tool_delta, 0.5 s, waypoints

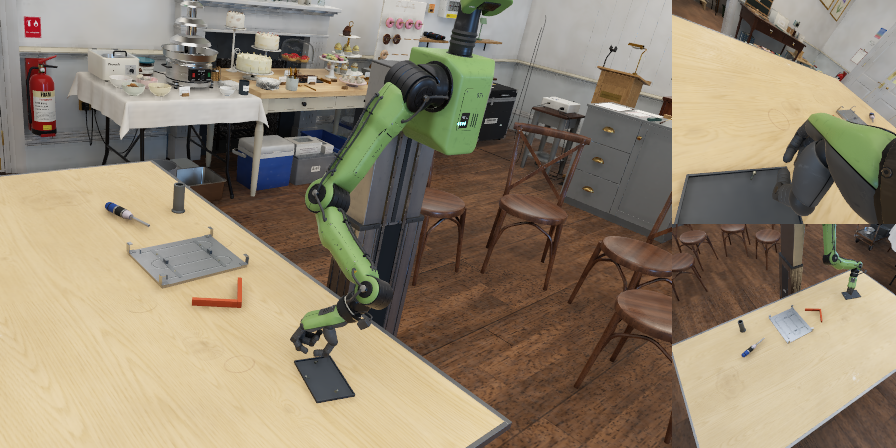R 67 849 1151, -7 100 -4, -98 -6 18, 3, tips 17 34 106, 18 60 108, 6 43 74, -10 40 66. Base. Camera 1657, 6 40 91, 99 -15 0

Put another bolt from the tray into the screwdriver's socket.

R514493535503494502501t500500500i500500500m500500500r500500499 B500500500
